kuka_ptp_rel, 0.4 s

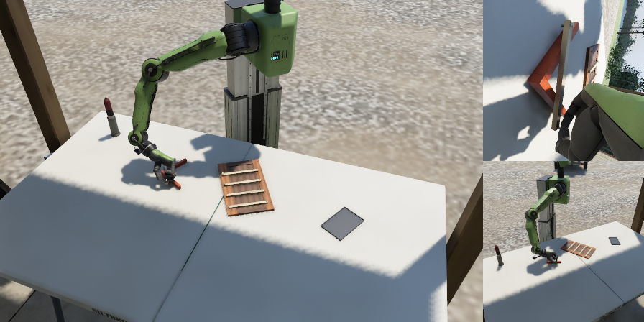R joints -55 59 64 55 -40, 178 -533 36, 79 -21 -57, 12 97 -20, 0, tips 18 40 106, 20 52 108, 6 44 68, -10 41 61. Torso joints 763. Base. Camera 1428 -745 1197, -70 31 -65, 41 91 -1

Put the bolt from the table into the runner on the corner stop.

PTP_REL {A1 0.02, A2 -0.19, A3 0.31, A4 -0.45, A5 -0.02}
GRIP(0.2)
